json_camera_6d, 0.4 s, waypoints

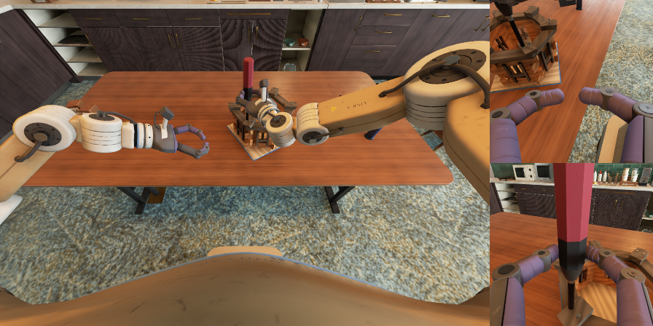R 11 -243 564, -35 -68 65, 94 -26 23, 23, tips 0 -19 145, 0 20 146. L -112 -65 486, 79 -1 61, 41 75 -52, 15, tips 0 16 130, 0 -15 130. Base. Head 0 55. Camera 631, 0 -57 -82
{"right": {"position": [0.011, -0.243, 0.564], "rotation": [-0.014, -0.684, -0.729, 0.938, -0.261, 0.228], "gripper": 0.023, "thumb": [0.000, -0.019, 0.145], "index": [0.000, 0.020, 0.146]}, "left": {"position": [-0.112, -0.065, 0.486], "rotation": [0.455, -0.664, -0.593, 0.411, 0.748, -0.521], "gripper": 0.015, "thumb": [0.000, 0.016, 0.130], "index": [0.000, -0.015, 0.130]}, "base": [0.000, 0.000, 0.000], "head": [0.000, 0.961]}

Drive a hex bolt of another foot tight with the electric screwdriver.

{"right": {"position": [0.011, -0.239, 0.568], "rotation": [-0.017, -0.687, -0.726, 0.938, -0.263, 0.227], "gripper": 0.008, "thumb": [0.000, 0.006, 0.133], "index": [0.000, -0.017, 0.127]}, "left": {"position": [-0.112, -0.065, 0.487], "rotation": [0.456, -0.663, -0.593, 0.412, 0.748, -0.520], "gripper": 0.015, "thumb": [0.000, 0.016, 0.130], "index": [0.000, -0.015, 0.130]}, "base": [0.000, 0.000, 0.000], "head": [0.001, 0.961]}
